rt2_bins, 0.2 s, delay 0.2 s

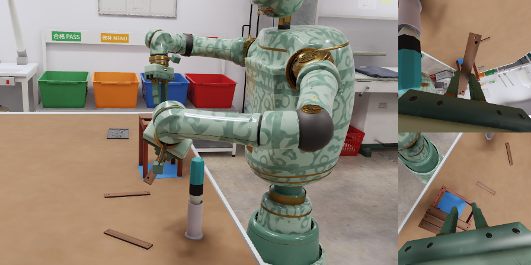R 433 -141 268, -2 32 -95, 68 70 22, 32. L 465 234 214, -4 -78 -62, 84 -36 40, 22. Base. Camera 603 1286 588, -20 -94 -28, -98 20 5

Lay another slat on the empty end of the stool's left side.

0 125 141 136 167 170 88 181 124 96 147 109 173 149 217 128 128 128
